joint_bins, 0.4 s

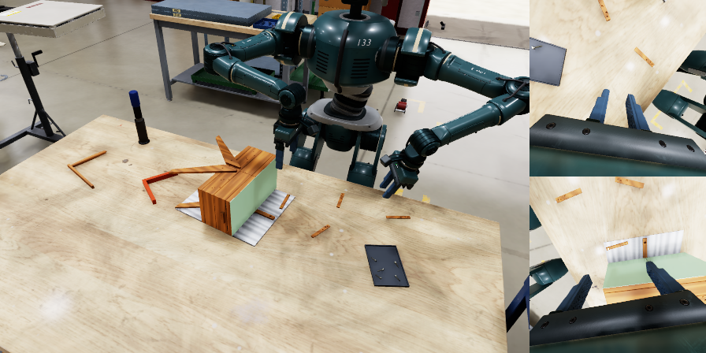R joints 90 26 -96 105 -92 86 -10, 415 -68 197, 0 -4 -100, 100 -3 0, 96. L joints 83 72 -106 120 -88 59 -18, 350 246 124, -3 -31 -95, -88 -44 18, 30. Torso joints 425. Base. Camera 1321 270 860, -72 -33 -61, -42 91 1

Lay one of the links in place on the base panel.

105 117 111 113 102 110 119 223 128 128 128 128 128 128 128 70 128 128 128 128
